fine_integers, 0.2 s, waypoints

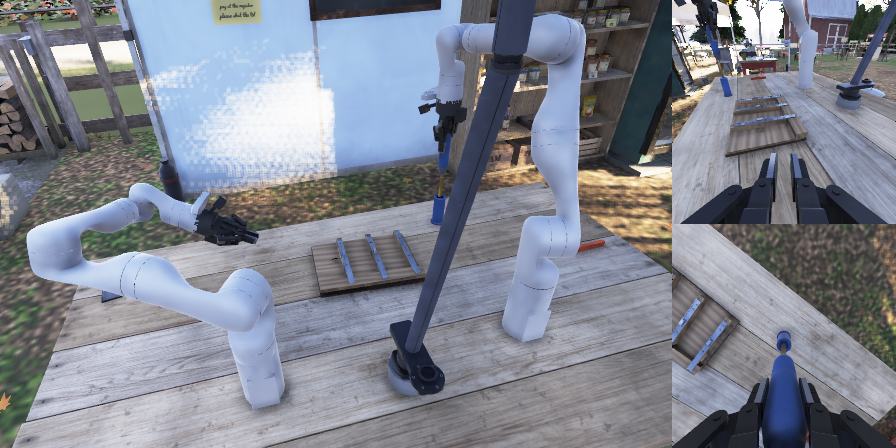R 569 -336 1059, 0 -1 -100, 59 -80 1, 32. L 449 313 921, -32 -88 -36, -94 34 0, 14. Camera -545 268 1596, 81 -17 -56, -24 -97 -5
56881,-33596,105890,29768,9802,-77,3189,44852,31322,92108,11614,-16554,8012,1399

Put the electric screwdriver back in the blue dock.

56881,-33597,103790,29769,9801,-103,2227,44850,31319,92111,11612,-16540,8011,1400
